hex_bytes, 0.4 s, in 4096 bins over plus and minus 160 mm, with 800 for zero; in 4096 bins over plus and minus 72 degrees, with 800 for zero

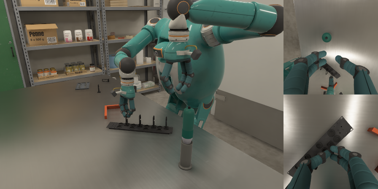R -75 437 878, -4 100 -4, -60 1 80, 0, tips 0 -8 144, 12 7 145, -12 5 145. L 106 218 619, 0 100 0, -86 0 -52, 22, tips 0 20 145, 12 -19 147, -12 -18 146. Base. Camera 1259, -1 36 93, 100 2 0

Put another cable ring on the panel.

7FA7FD802800800800F338007D380E80083280D80083C80D800800800800800800D36800800800800800800800800800800800800
